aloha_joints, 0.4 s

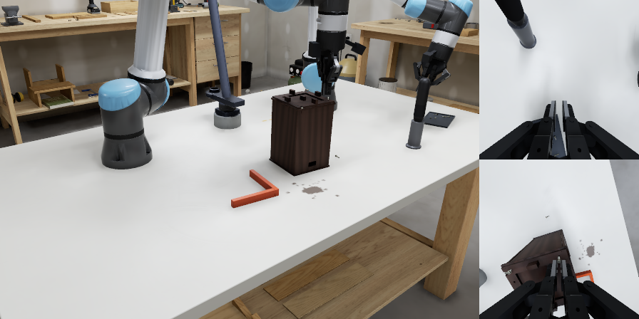R joints 35 12 93 105 90 -30, 450 9 238, 0 0 -100, 90 -44 0, 6. L joints -38 -3 120 103 82 -122, 447 511 151, -12 -27 -96, -98 -11 15, 10. Camera 1212 -871 544, -72 55 -42, 61 79 0
[-0.668, -0.051, 2.101, 1.789, 1.432, -2.131, 0.12, 0.603, 0.202, 1.629, 1.832, 1.577, -0.517, 0.07]

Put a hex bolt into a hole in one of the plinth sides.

[-0.761, 0.040, 2.143, 2.035, 1.578, -2.097, 0.12, 0.603, 0.203, 1.628, 1.830, 1.578, -0.516, 0.08]
